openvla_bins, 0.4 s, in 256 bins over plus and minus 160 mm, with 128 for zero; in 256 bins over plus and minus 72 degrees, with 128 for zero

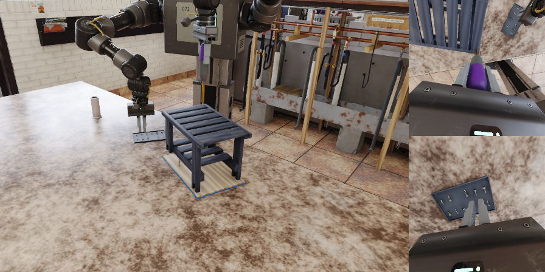R -274 -30 1358, -3 90 44, -97 8 -22, 9. L -1 -282 1133, -4 90 43, -42 -41 81, 32. Base. Camera 624, 3 -90 -44

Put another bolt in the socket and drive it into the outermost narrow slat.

128 128 128 128 128 128 22 128 128 127 128 128 128 0 128 128 128
